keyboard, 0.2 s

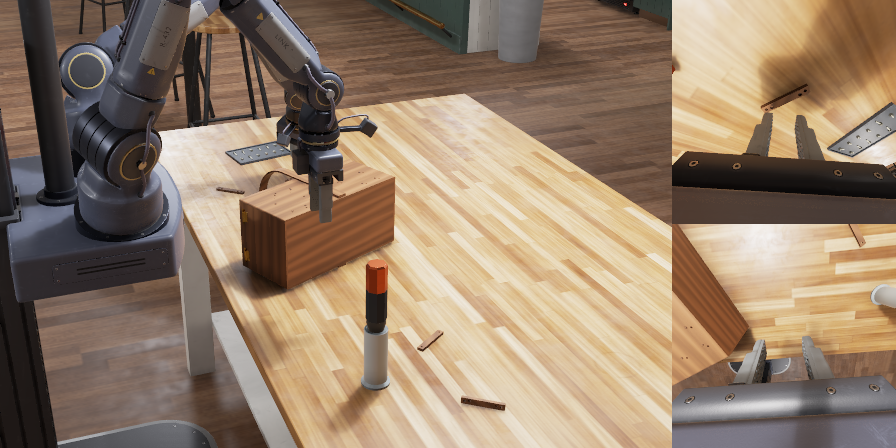R -32 702 1505, 0 100 0, 34 0 -94, 42. L -87 865 2119, 0 93 36, -86 -19 48, 26. Base. Camera 1673, 0 44 90, 100 1 0

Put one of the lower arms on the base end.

L> d5 f3 w1 k5 e14 j4
